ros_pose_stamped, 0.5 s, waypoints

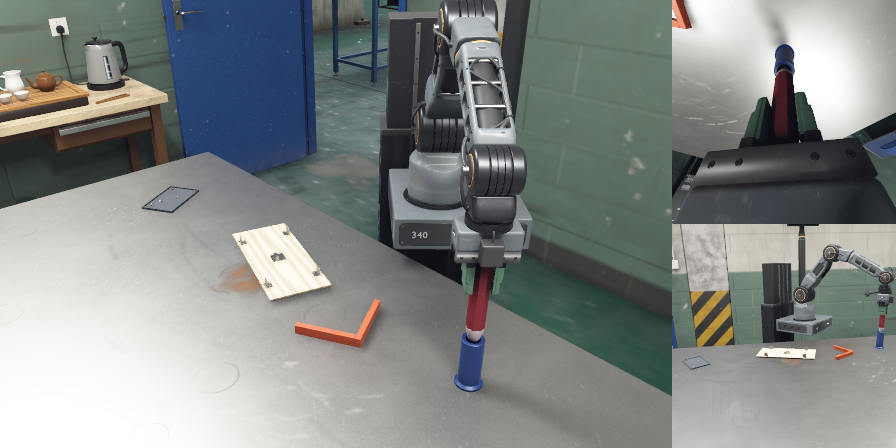R 560 5 966, -3 -1 -100, -1 100 -1, 29. Base. Camera 1337 -185 1477, -88 -4 -47, -3 100 -2
pose: {position: {x: 0.5598, y: 0.0048, z: 0.9661}, orientation: {x: 0.007, y: -1.000, z: 0.003, w: 0.013}}
gripper: {position: 0.0286}
base: {forward: 0.0000, left: 0.0000, turn_left: 0.000}

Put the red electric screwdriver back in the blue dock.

pose: {position: {x: 0.5587, y: 0.0045, z: 0.9565}, orientation: {x: 0.007, y: -1.000, z: 0.004, w: 0.013}}
gripper: {position: 0.0000}
base: {forward: -0.0001, left: 0.0000, turn_left: 0.000}
